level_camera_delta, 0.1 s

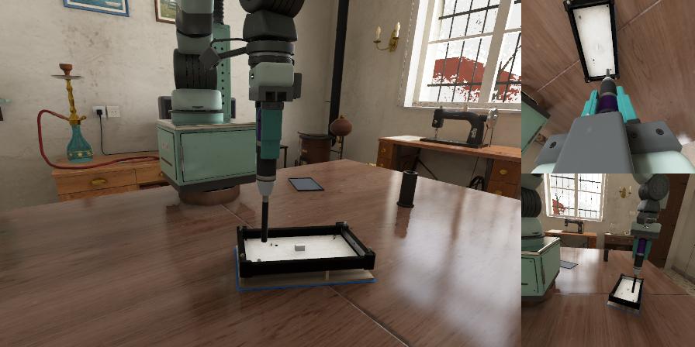R 12 76 429, -1 100 0, 18 0 -98, 32. Camera 307, 0 27 96, 100 -2 0

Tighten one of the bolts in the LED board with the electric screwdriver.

R499512490500499500490
